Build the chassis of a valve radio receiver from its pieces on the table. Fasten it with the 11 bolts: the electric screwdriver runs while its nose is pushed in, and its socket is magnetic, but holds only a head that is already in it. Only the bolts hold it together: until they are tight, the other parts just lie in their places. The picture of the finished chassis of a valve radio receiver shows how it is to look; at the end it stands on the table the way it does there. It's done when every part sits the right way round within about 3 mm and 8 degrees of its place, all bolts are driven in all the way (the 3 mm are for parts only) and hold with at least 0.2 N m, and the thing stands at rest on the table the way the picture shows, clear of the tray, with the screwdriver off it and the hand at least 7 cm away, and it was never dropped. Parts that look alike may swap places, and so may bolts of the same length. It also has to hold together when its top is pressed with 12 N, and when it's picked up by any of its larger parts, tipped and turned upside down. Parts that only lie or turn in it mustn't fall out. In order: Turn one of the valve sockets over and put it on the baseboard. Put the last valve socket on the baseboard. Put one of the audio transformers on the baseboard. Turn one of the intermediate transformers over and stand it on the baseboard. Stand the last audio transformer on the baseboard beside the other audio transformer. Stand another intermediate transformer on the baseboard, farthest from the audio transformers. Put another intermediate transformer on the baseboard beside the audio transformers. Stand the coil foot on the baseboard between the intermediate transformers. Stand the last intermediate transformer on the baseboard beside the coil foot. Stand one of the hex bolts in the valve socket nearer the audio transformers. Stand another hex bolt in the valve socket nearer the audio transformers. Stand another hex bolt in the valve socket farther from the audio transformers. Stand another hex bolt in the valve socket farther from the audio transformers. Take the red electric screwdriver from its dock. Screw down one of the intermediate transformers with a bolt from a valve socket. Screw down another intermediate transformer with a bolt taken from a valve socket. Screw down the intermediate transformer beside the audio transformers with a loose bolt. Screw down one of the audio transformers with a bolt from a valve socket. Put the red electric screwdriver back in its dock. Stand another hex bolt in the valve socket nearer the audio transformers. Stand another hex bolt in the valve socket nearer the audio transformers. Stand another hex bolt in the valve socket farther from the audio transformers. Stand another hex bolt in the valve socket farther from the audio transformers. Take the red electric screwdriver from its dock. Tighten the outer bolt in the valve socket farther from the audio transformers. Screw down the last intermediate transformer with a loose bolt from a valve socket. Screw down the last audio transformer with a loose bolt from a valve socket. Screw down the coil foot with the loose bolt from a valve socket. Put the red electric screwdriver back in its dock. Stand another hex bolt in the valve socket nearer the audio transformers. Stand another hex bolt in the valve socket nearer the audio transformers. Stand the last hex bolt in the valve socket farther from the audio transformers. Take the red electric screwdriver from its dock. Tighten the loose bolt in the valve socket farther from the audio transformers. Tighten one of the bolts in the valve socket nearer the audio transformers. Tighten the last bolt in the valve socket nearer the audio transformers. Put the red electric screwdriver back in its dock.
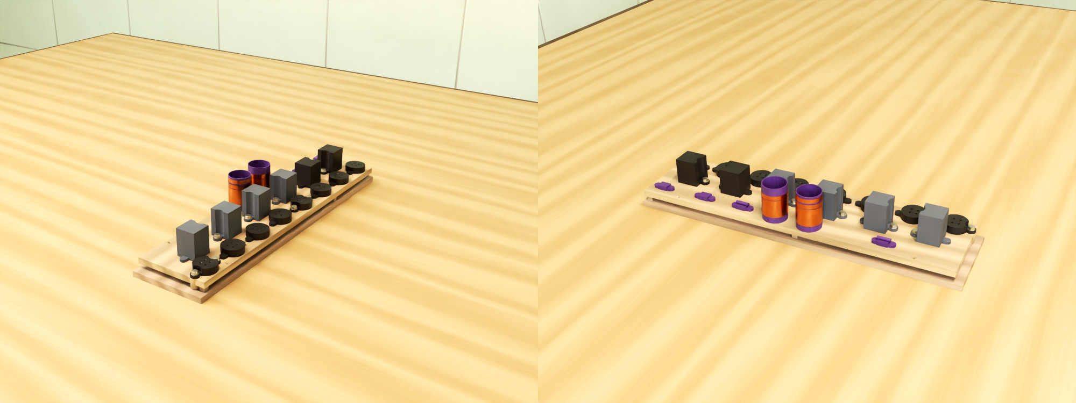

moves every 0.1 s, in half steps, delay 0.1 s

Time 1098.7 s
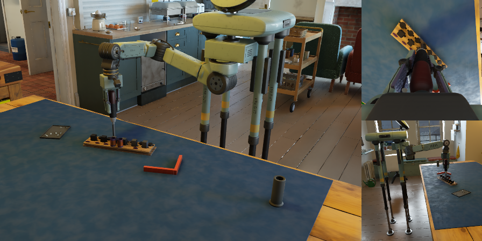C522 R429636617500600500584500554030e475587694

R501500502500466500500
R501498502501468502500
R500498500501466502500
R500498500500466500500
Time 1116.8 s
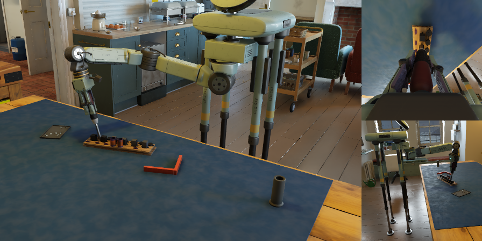C522 R405638617525597494521501598030e464594669

R476514505497498482500e489512417
R480512504497500484500e495506403
R489502504500500492500e502498418
R492490500e505492448
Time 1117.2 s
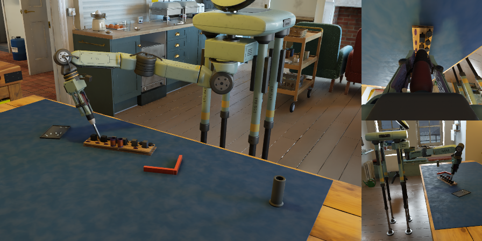C522 R400640618539591490521502598030e462596650

R494488500e503492474
R498494501501500502500e501494491
hold
hold
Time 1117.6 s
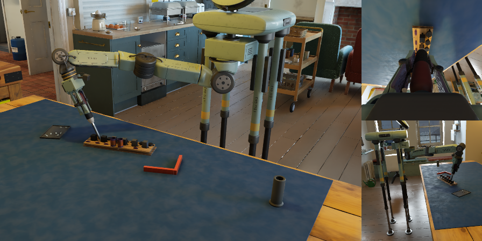C522 R399639618539592491521501598030e462595644

R500494500
hold
hold
hold
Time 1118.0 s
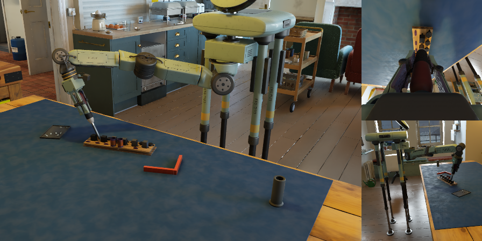C522 R399639618539592490521501598030e463595643

hold
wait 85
R504492499501500504500
R511484496501500510500
R520476496503500516500
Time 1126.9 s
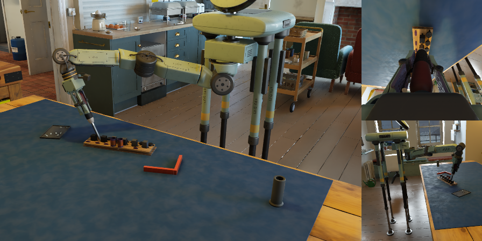C522 R399638618537593492521501598030e463593646

R527468494505500524500
R534462489507500529500
R533454492503500524500e535444567
R518464499502500512500
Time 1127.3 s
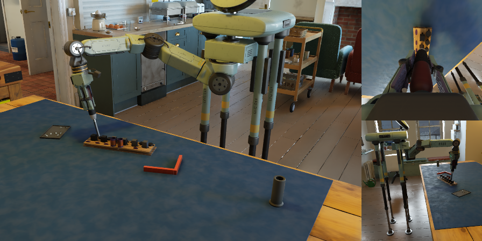C522 R406632616519598496520500598030e469577666

R504484501
hold
R499498498
hold
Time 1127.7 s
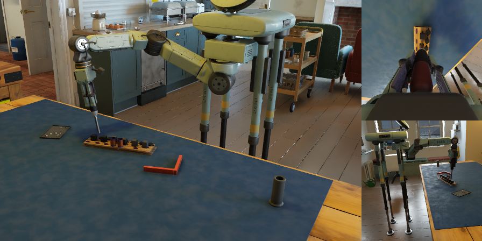C522 R407629616516599496520500598030e472574670

hold
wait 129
R500492500
R500478500e497506503
R502460499
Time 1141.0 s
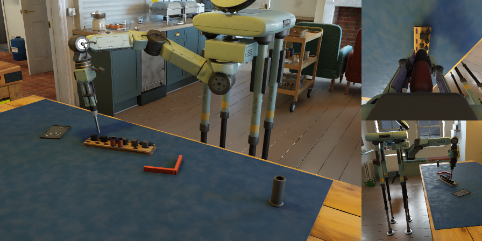C522 R407628616516599496520500598030e471574670

R510442499e501500502
R528434487e504500507
R554452471501500502500e506504519
R578474453e504510526
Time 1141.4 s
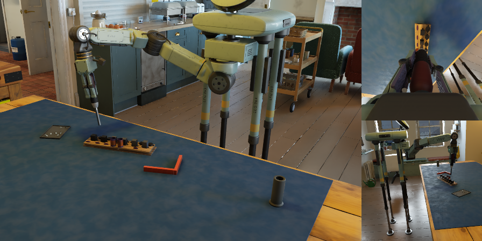C522 R410617615516599496520501598030e471574671

R584486447501500502500e503510524
R586488445e498512513
R587488442500500500500
R585490443500500500500
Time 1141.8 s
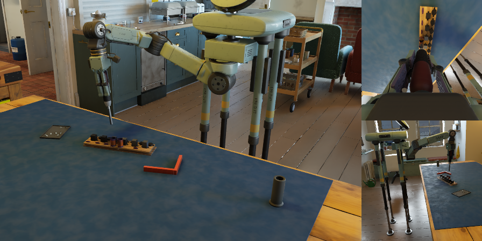C522 R427613604513599497520501598030e472576676

R586494440
R587498442500500500500
R587498444e490510482
R589496448500500500500
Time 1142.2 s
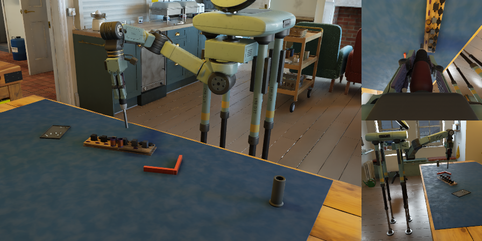C522 R448612590511599497520500598030e472574673

R589496448501500502500
R592496445
R588492446e497490461
R584490447498500501500e489506451
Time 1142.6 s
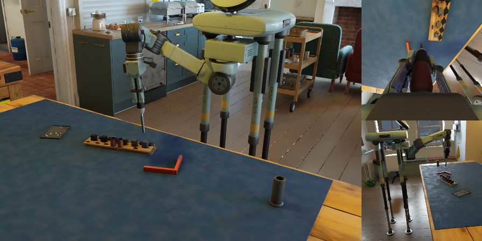C522 R465611580510599498520500598030e472572668

R586492445499500502500
R586494445501500502500e496496439
R586492445e491506430
R584494447500500500500
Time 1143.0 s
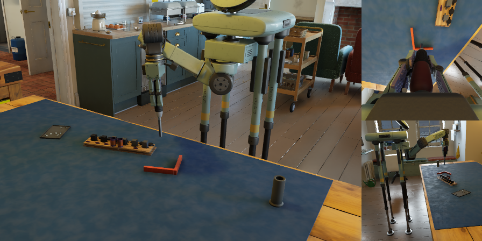C522 R484610568508600498521501598030e470572656

R587494448501500502500e506494429
R591494447e505506421
R591494447499500502500
R587494448
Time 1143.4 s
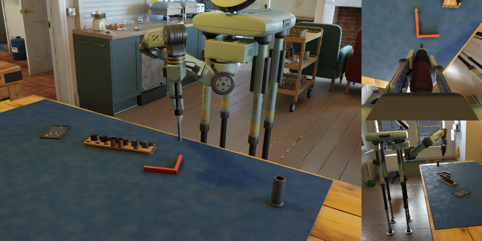C522 R503609556507600498521500598030e471572640

R591492449e524500413
R591492449501500502500e526510408
R588496446
R588494446499500502500e544494418
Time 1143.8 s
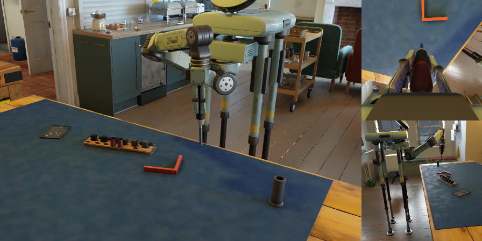C522 R523608545505600499521500598030e476572621

R587492448e543508414
R585492449499500502500
R587494448
R591492447
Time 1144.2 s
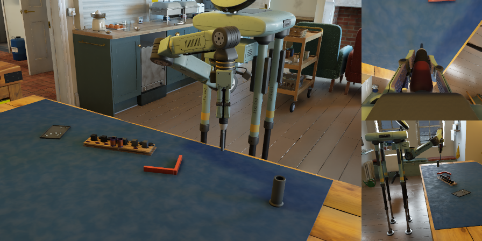C522 R542607533503600499521500598030e487571602

R588492446499498502500
R584494447
R584494447499500502500
R586494446
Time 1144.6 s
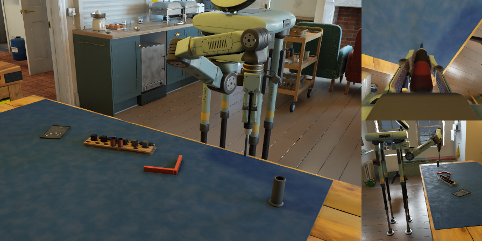C522 R561606521502600500520500598030e503569587

R587496448
R581502450499500502500
R563518460
R541536471
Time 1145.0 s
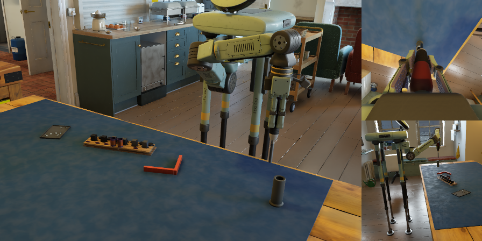C522 R580605510500600500520500598030e523570576

R518552484
R506562494
R499568498
R498568501
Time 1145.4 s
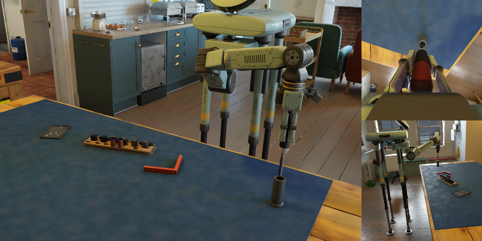C522 R586616506500600499520501598030e527575572

R496568501
R496560501
R498548501
R502532499
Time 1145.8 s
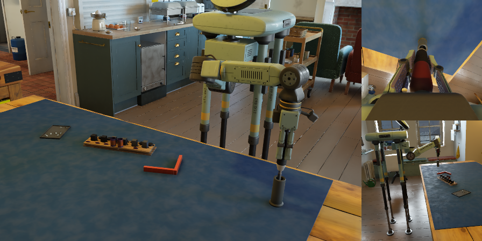C522 R586631506500600499520501598030e523582571

hold
R500500500
hold
hold
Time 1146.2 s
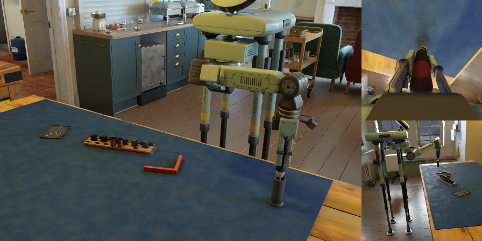C522 R586636506500600499520501598030e522584570

R500498500
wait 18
R501500502
R504504505
R504506507
R502508506
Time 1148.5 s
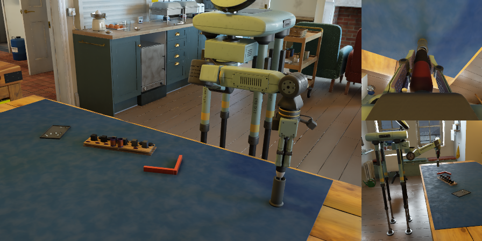C522 R586636506500600499520501598030e522584570

R501508502
R500508500
R500506500
R501506502
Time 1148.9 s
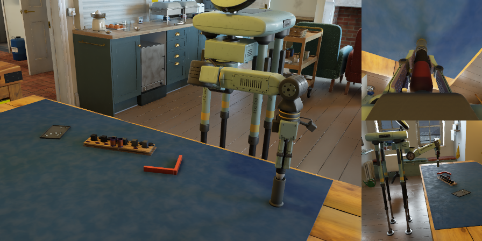C522 R586639507500600499520501598030e522585570

R501506502
R501506502
R501506502
R501496502
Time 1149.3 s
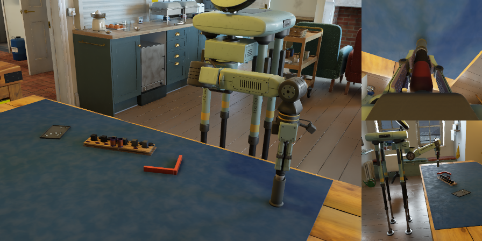C522 R586640507500600499520501598030e521585570

hold
hold
hold
hold
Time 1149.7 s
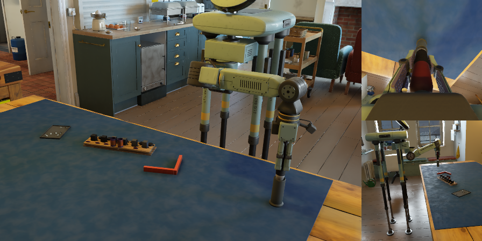C522 R586640507500600499520501598030e521585570

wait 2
R501498502502500499515
R501498502502500499514
hold
R498500501500500500500
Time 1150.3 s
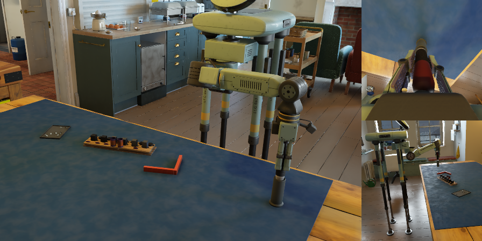C522 R587640507500600499520501598036e521585570

hold
hold
R500496500
R502482499
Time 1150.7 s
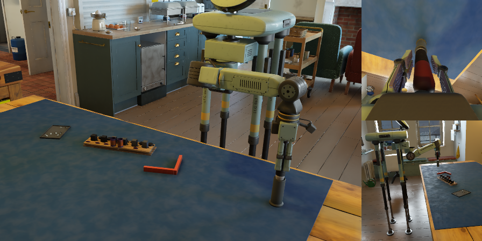C522 R586640507500600499520501598044e521585570

R502464499
R500438500
R498418501
R500412500
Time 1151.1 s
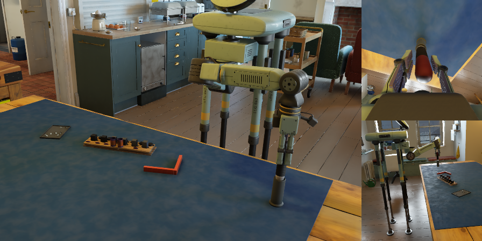C522 R586632507500600499520501598044e522582571

R502418499
R499440498
R498462499
hold
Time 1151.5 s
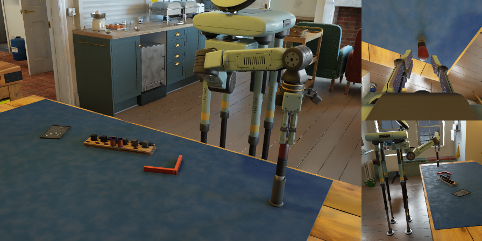C522 R586615507500600499520501598044e527575572

R500496500
hold
hold
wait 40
B500498500
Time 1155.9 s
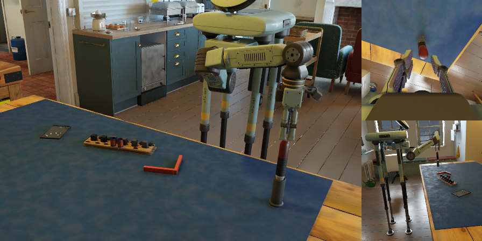C522 R586613507500600499520501598044e527574573

B499494500
B498488500
B498483499
B498478499
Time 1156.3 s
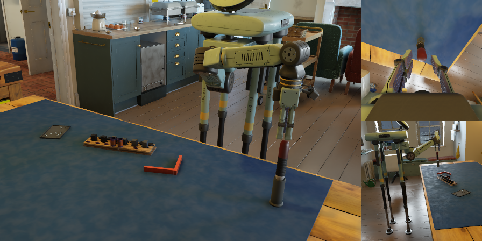C522 R584613509500600500520501598044e526574574

B497474499
B496469500
B496466500
B495463499
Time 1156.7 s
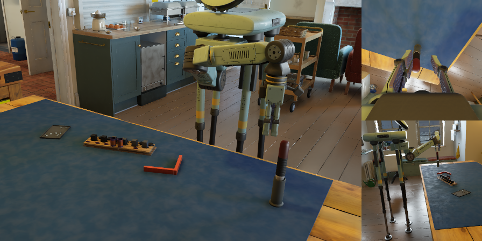C522 R574613517500600500520501598044e517574581

B495461499
B495459499
B495459499
B495457499
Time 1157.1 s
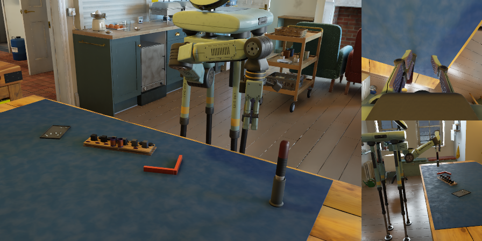C522 R560613528500600499521501598044e503574592

B495457499
B495458499
B495460499
B495463499
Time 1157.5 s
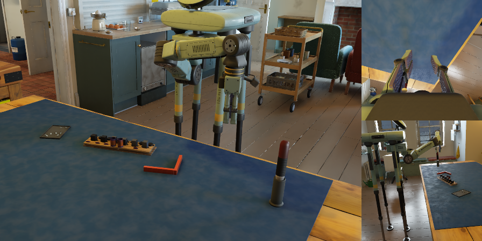C522 R544613540500600499521501598044e488574604

B495465499
B496469500
B497472500
B497476500
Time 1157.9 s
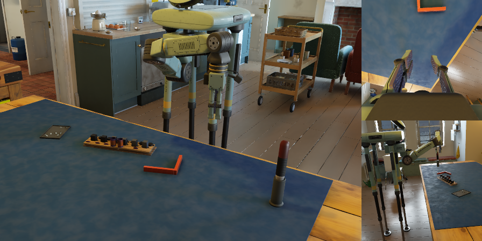C522 R533613549500600499521501598044e476574614

B498481499
B498486499
B499492500
hold
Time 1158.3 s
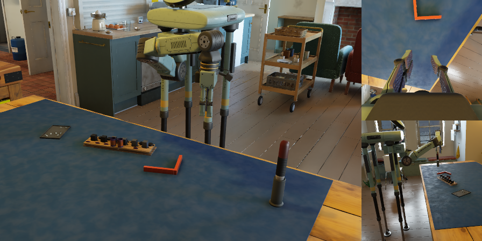C522 R527613554500600499521501598044e469574620

hold
hold
hold
hold
hold
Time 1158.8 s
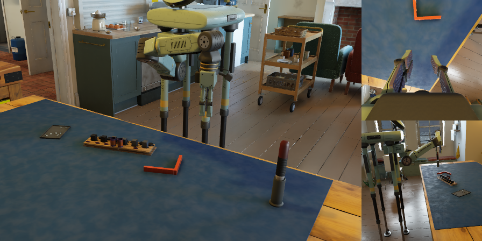C522 R527613554500600499521501598044e469574620

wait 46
R500500500500500500467
R492502507
R477506515500502500500
R457510524500504500500
R438516531500506500500
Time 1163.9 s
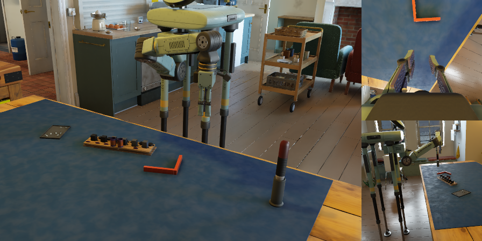C522 R525614556500600499522501598030e465574621

R423522542500506500500
R417524550502506499500
R416522553502508499500
R415518551502508499500
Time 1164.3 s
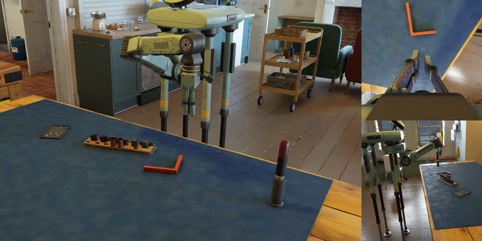C522 R509618565500600499526501596011e448574630

R413516552502508499500
R415516551502508499500
R417516549502508499500
R418518546502508501500
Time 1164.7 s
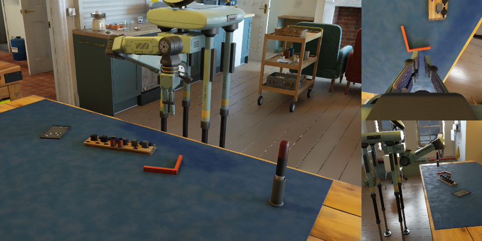C522 R490622576500600499532501595011e431575644

R413520550502508501500
R414520555500506500500
R414522554500506500500
R409526551502508499500
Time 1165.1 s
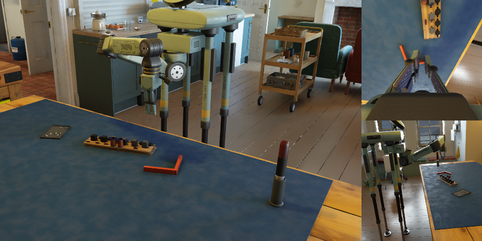C522 R472626587500600499537501593011e419578660

R412528548502508501500
R416528547502508501500
R418526548502508499500
R411526552502508499500
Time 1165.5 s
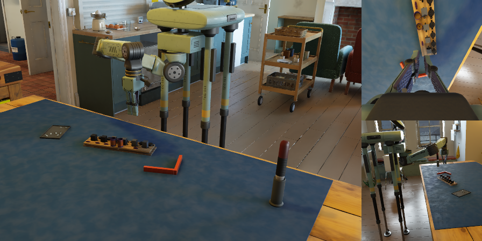C522 R453632598500600499543501590011e410583677

R408524555501508502500
R411522557501506502500
R414520554500506500500
R412520548500508500500
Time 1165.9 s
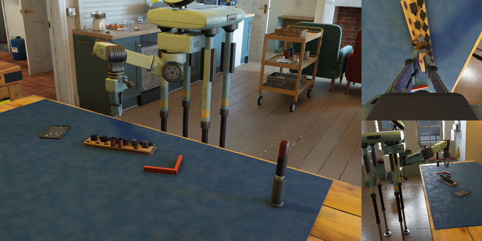C522 R434637610500600499548501588011e406588695

R414520547502508501500
R415522551502508501500
R414524554500508500500
R416526553500508500500
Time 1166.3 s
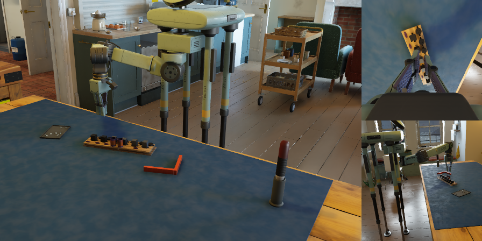C522 R415642621500600500553500585011e405593710

R418524552501508502500
R418520552501508502500
R416520553501506502500
R413522552501506502500
